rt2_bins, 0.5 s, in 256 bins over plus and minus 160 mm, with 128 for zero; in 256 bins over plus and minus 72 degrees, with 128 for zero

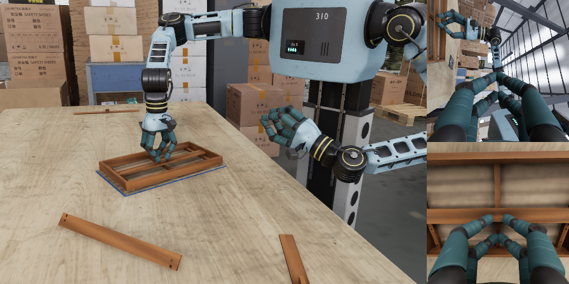R 466 -253 37, -1 0 -100, 99 -11 -1, 12, tips 19 -14 131, 19 14 131, -19 5 130, -19 -5 130. L 329 35 187, 13 -93 34, 16 36 92, 0, tips 19 2 130, 19 -7 131, -19 -5 130, -19 5 130. Base. Camera 1038 545 411, -67 -67 -32, -71 70 2

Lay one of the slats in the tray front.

0 128 128 127 128 128 128 242 128 118 132 128 145 137 128 143 136 128 113 136 128 128 128 128 128 128 255 128 128 128 128 128 128 128 128 128 128 128 128 128 128 128
